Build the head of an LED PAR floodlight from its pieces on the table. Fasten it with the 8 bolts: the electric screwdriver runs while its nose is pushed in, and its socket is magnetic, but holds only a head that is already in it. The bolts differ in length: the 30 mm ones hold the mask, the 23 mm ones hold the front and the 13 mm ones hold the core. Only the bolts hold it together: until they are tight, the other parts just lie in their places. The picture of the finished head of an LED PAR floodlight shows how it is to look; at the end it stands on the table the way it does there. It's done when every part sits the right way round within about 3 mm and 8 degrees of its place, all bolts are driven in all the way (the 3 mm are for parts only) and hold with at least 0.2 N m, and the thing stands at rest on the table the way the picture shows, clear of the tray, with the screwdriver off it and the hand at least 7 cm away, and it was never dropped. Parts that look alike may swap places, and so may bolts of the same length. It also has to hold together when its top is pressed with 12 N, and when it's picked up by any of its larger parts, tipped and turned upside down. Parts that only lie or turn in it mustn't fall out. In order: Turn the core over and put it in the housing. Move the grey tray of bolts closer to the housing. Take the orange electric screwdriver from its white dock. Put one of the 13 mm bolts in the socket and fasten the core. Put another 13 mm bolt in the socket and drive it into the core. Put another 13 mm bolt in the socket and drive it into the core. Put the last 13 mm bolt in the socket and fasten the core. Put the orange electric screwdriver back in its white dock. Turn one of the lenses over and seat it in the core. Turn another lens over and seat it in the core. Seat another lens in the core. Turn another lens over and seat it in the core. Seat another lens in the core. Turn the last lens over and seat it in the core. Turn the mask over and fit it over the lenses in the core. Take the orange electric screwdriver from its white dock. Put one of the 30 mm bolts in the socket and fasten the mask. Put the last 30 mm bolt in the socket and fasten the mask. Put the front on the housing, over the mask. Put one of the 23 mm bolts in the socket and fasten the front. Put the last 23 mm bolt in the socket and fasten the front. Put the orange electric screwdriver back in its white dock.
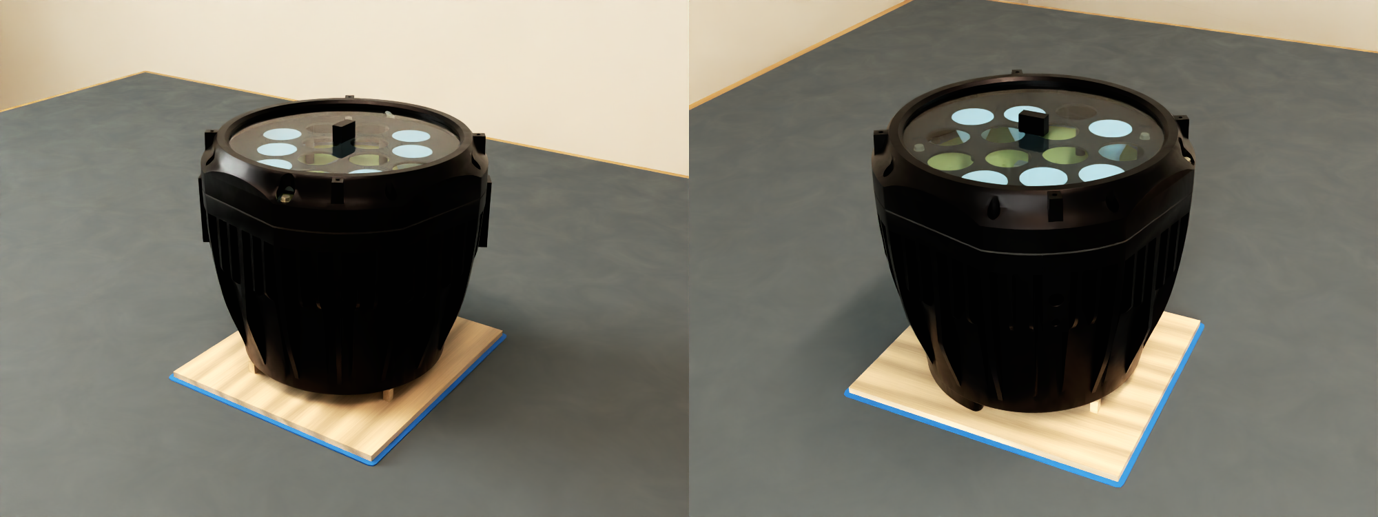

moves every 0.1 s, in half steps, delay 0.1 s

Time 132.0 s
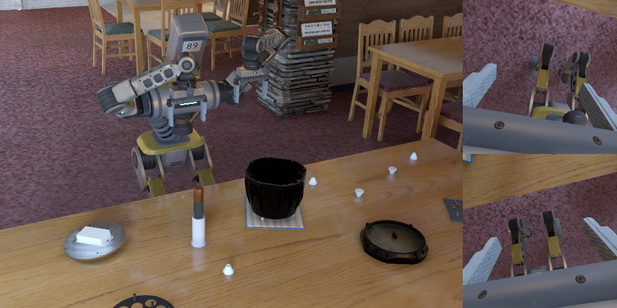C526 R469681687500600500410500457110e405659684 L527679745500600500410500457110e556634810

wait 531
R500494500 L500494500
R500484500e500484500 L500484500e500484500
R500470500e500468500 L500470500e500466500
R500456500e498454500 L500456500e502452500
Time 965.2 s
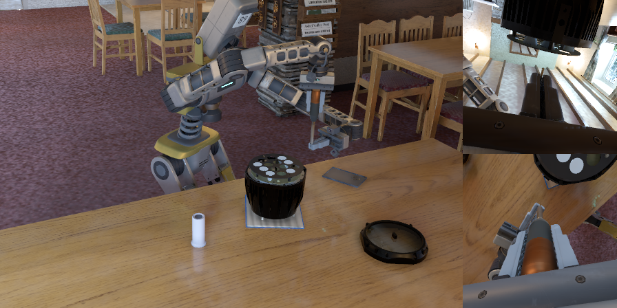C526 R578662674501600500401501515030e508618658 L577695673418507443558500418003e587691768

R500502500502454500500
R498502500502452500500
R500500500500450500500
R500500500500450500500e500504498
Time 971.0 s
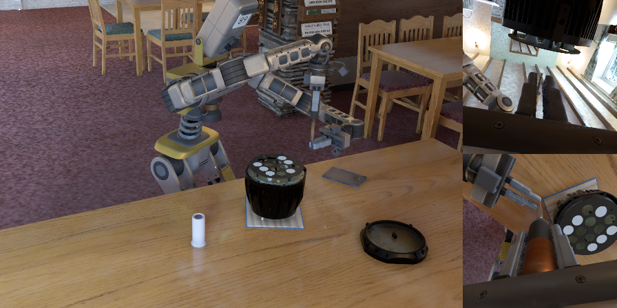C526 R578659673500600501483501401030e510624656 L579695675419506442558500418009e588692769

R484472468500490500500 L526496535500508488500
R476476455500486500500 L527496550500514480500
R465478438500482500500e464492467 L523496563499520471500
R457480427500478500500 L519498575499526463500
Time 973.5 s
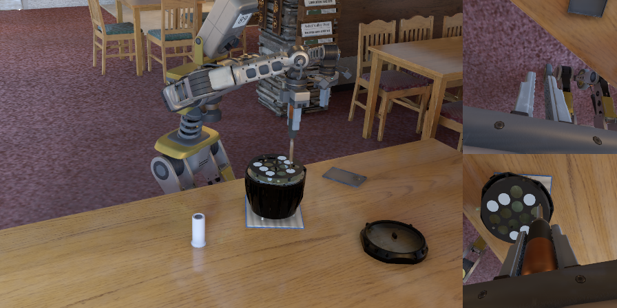C526 R555660632500600500526500404030e486627635 L602688758500600500436500423014e587658824

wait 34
R498504500
R498510500
R498514500
R500516500
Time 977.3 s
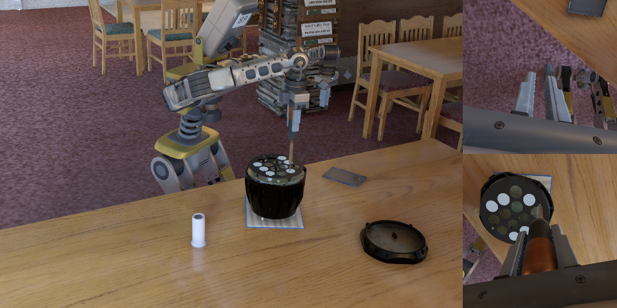C526 R555662632500600500526500404030e485628634 L602688758500600500436500423014e587658824

R500510500
R500504500
hold
hold
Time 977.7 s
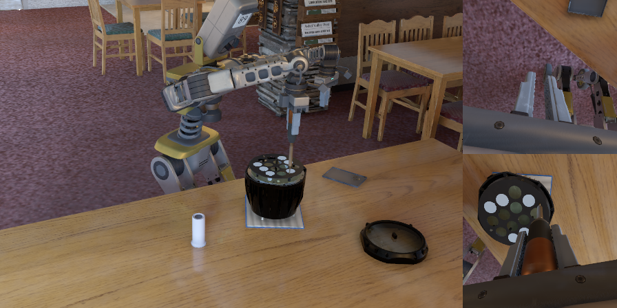C526 R555664632500600500526500404030e485628634 L602688758500600500436500423014e587658824

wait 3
R500500500e499492506
R502506502e497484507 Le500496502
R502506502
Re497492504
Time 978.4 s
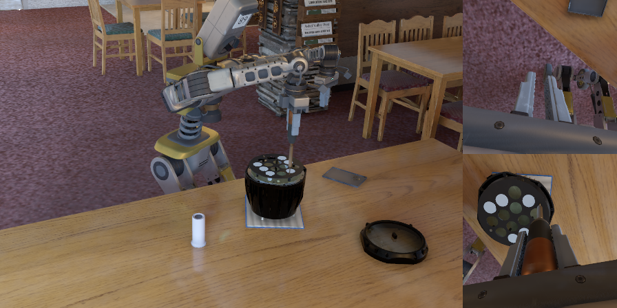C526 R555665632500600500526500404030e484626634 L602688758500600500436500423014e587657824

hold
R500498500
hold
hold
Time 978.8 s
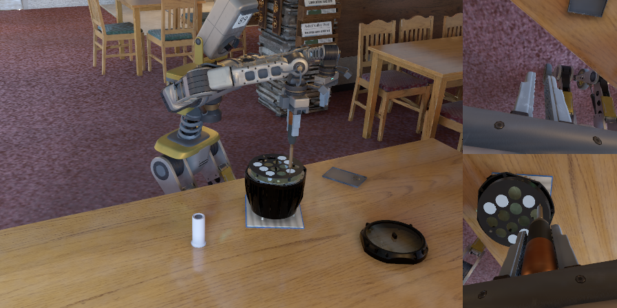C526 R555665632500600500526500404030e484626635 L602688758500600500436500423014e587658824

hold
R500500500
R500506500
R500512500
R500518500
R500518500
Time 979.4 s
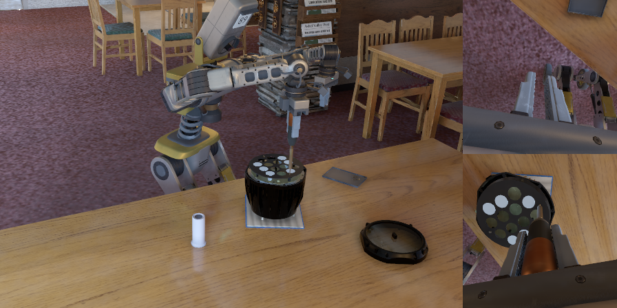C526 R555666632500600500526500404030e484627634 L602688758500600500436500423014e587658824

R500514500
R500508500
R500504500
R500502500
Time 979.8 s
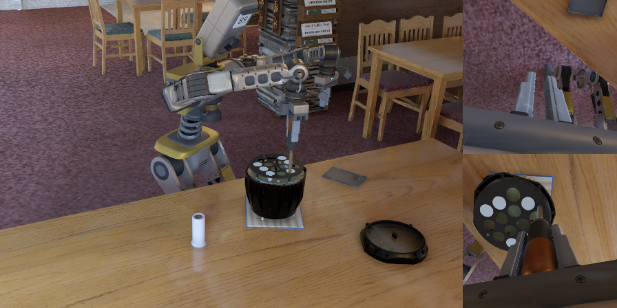C526 R555670632500600500526500404030e484628633 L602688758500600500436500423014e587658824

R500502500
hold
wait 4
R500506500
R500510500
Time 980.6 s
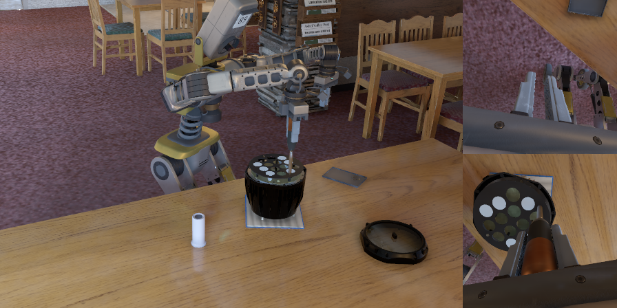C526 R555670632500600500526500404030e483628633 L602688758500600500436500423014e587658824

R500512500
R500512498
hold
hold
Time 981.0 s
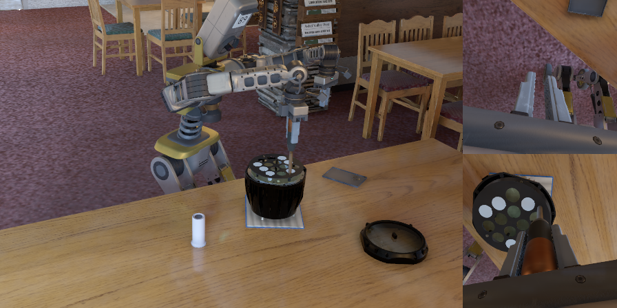C526 R555671632501600500526500404030e483629633 L602688758500600500436500423014e587658824

R500508500
hold
hold
hold
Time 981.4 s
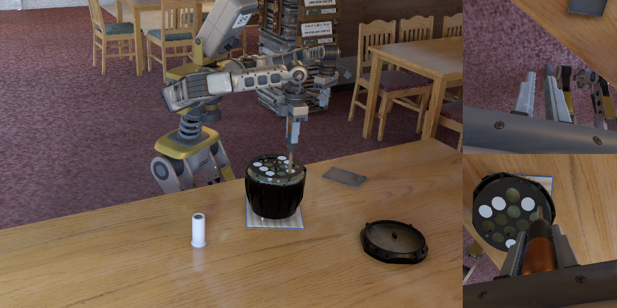C526 R555671632501600500526499404030e483629633 L602688758500600500436500423014e587658824

R500510498
hold
hold
R500510500
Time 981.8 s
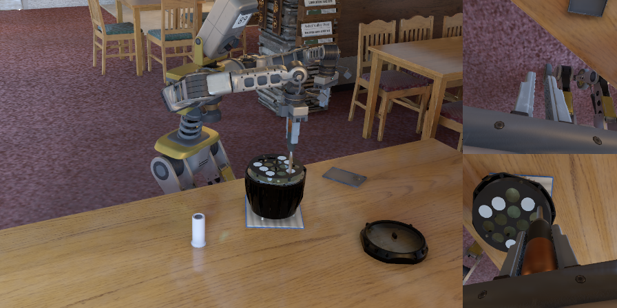C526 R555671632501600500526500404030e483629633 L602688758500600500436500423014e587658824

hold
hold
hold
R500510500
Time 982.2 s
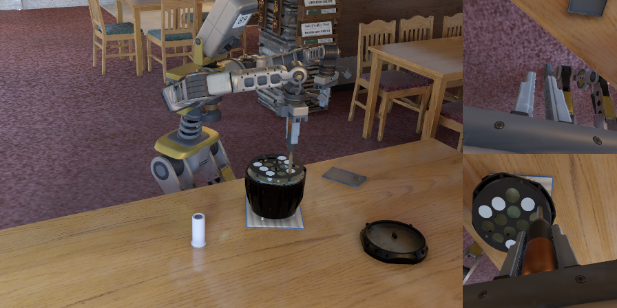C526 R555671632501600500526499404030e483629633 L602688758500600500436500423014e587658824

hold
hold
R500510500
hold
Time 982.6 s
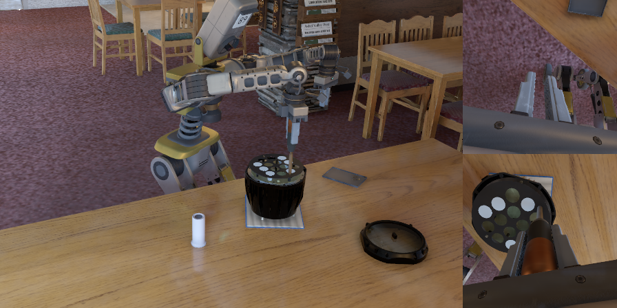C526 R555672632501600499526499404030e483629633 L602688758500600500436500423014e587658824

hold
R500510500
hold
hold
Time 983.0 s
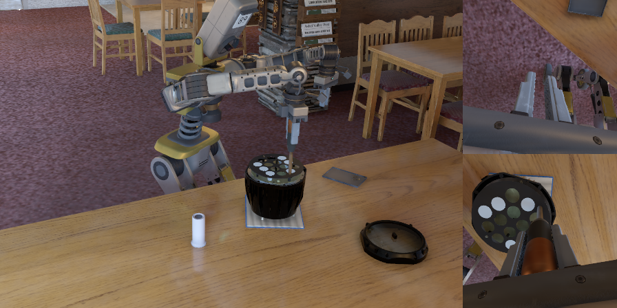C526 R555672632501600499526499404030e483629633 L602688758500600500436500423014e587658824

R500510498
hold
hold
hold
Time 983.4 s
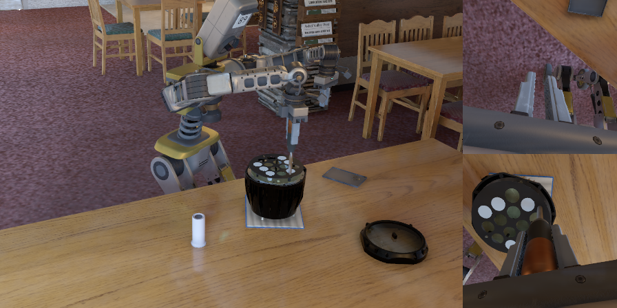C526 R555672632501600500526500404030e483629633 L602688758500600500436500423014e587658824

hold
hold
hold
hold
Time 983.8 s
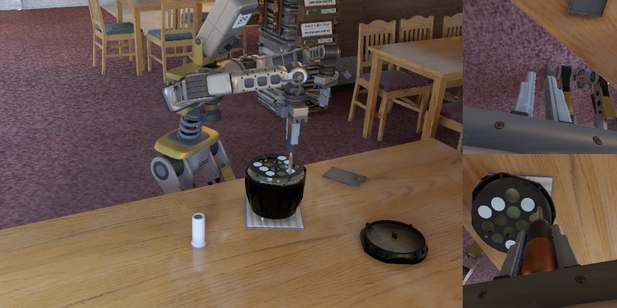C526 R555672632501600500526500404030e483629633 L602688758500600500436500423014e587658824

hold
hold
R500510498
hold
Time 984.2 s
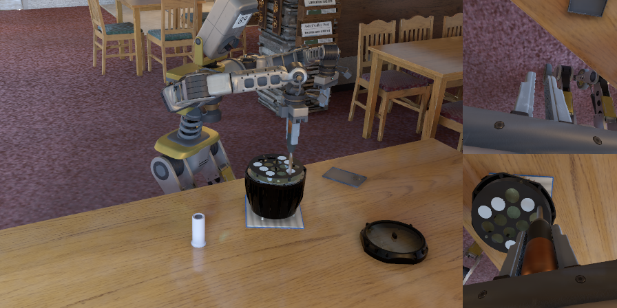C526 R555672632501600500526500404030e483629633 L602688758500600500436500423014e587658824

R500512498
hold
hold
R500512500
